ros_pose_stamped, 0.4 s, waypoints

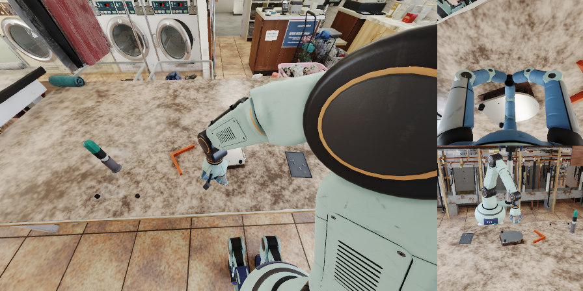R 333 208 68, -1 0 -100, 76 65 0, 13, tips 0 -15 132, 12 7 133, -12 7 132. Base. Camera 57 207 639, 62 -3 -78, -4 -100 0
pose: {position: {x: 0.3328, y: 0.2076, z: 0.0678}, orientation: {x: -0.417, y: -0.909, z: 0.001, w: 0.003}}
gripper: {position: 0.0127}
thumb: {thumb_x: 0.0000, thumb_y: -0.0153, thumb_z: 0.1320}
index: {index_x: 0.0116, index_y: 0.0066, index_z: 0.1325}
middle: {middle_x: -0.0125, middle_y: 0.0072, middle_z: 0.1320}
base: {forward: 0.0000, left: 0.0000, turn_left: 0.000}

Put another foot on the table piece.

pose: {position: {x: 0.3649, y: 0.1913, z: 0.0678}, orientation: {x: -0.628, y: -0.778, z: 0.002, w: 0.001}}
gripper: {position: 0.0000}
thumb: {thumb_x: 0.0000, thumb_y: -0.0137, thumb_z: 0.1314}
index: {index_x: 0.0082, index_y: 0.0046, index_z: 0.1300}
middle: {middle_x: -0.0093, middle_y: 0.0055, middle_z: 0.1300}
